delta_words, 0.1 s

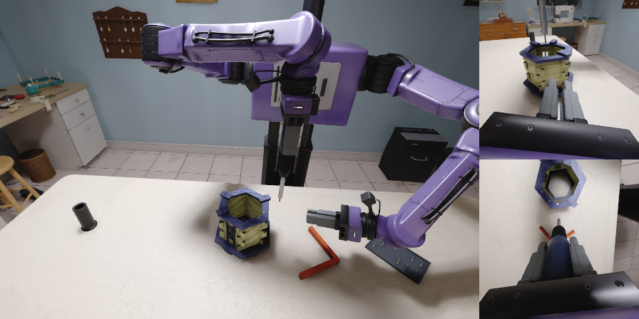R 114 259 451, 1 100 1, 8 -1 100, 35. L 205 485 441, -91 19 38, 41 19 89, 11. Base. Camera 620, 1 56 83, 100 -1 0

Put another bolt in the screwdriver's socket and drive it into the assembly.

R left 56 near 15 tipaway 0 close 10 L right 40 down 17 near 11 tipnear 20 cw 4 tipright 5 B500500500
